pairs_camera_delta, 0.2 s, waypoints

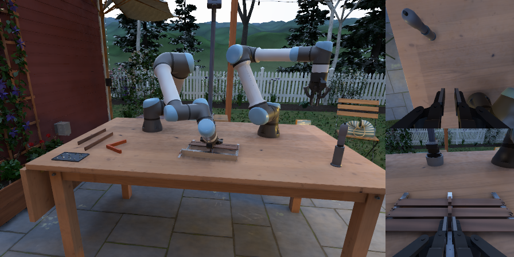R 115 84 1237, 19 32 93, 97 8 -23, 7. L 657 -148 1163, -1 96 29, -97 -8 23, 18. Camera 470, 1 -96 -28

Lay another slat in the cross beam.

R: position x=+0 y=+2 z=+1 rotation rx=-0.4 ry=-0.2 rz=+0.2 grip=-6 | L: position x=+0 y=+0 z=+0
